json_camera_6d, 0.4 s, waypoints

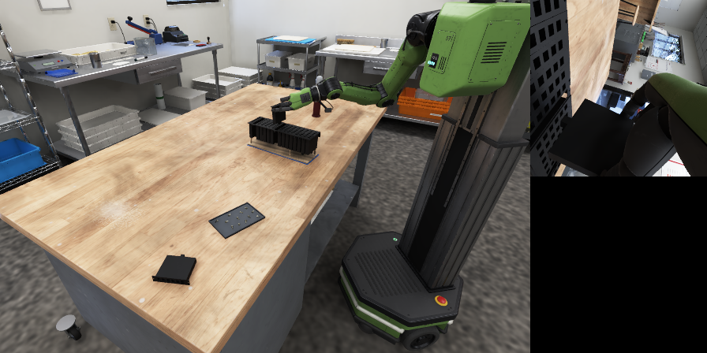R 61 -286 1218, -77 3 64, -58 40 -71, 50, tips 16 1 125, 15 87 125, 7 45 63, -10 43 56. Base. Camera 606, 0 -84 -54
{"arm": {"position": [0.061, -0.286, 1.218], "rotation": [0.282, 0.915, 0.289, -0.577, 0.402, -0.711], "gripper": 0.050, "thumb": [0.016, 0.001, 0.125], "index": [0.015, 0.087, 0.125], "middle": [0.007, 0.045, 0.063], "ring": [-0.010, 0.043, 0.056]}, "base": [0.000, 0.000, 0.000]}

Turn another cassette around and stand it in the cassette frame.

{"arm": {"position": [0.063, -0.277, 1.219], "rotation": [0.280, 0.916, 0.286, -0.576, 0.399, -0.714], "gripper": 0.035, "thumb": [0.017, 0.032, 0.123], "index": [0.017, 0.058, 0.121], "middle": [0.007, 0.045, 0.063], "ring": [-0.010, 0.042, 0.057]}, "base": [0.000, 0.000, -0.001]}
